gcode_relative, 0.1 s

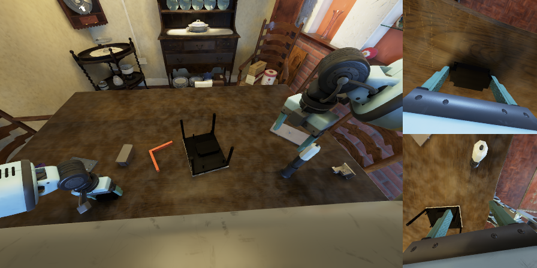R 399 -301 292, 0 0 -100, -93 -38 0, 85. L 346 386 16, 0 0 -100, -9 100 0, 92. Base. Camera 148 -5 625, 64 -4 -77, -6 -100 0

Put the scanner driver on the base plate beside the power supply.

T2 G91 G1 X0.0 Y0.0 Z0.0 A0.0 B0.0 C0.0 S52.2
